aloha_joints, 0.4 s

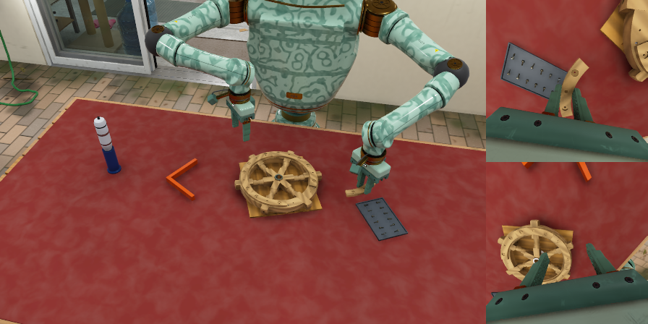R joints 93 39 -94 117 -129 102 -82, 421 -138 166, 1 1 -100, -78 -63 -1, 72. L joints 86 47 -99 94 -126 87 -24, 499 270 76, -1 1 -100, -72 -70 0, 22. Torso joints 309. Base. Camera 1426 114 985, -71 -17 -68, -23 97 -1
[1.498, 0.827, -1.724, 1.634, -2.195, 1.525, -0.410, 0.20, 1.622, 0.681, -1.641, 2.036, -2.250, 1.782, -1.437, 0.65, 0.309, 0.000, 0.000, 0.000]

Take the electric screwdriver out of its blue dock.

[1.489, 0.559, -1.695, 1.473, -2.210, 1.573, -0.254, 0.00, 1.797, 0.827, -1.575, 2.037, -2.127, 1.939, -1.464, 0.66, 0.309, 0.000, 0.000, 0.000]
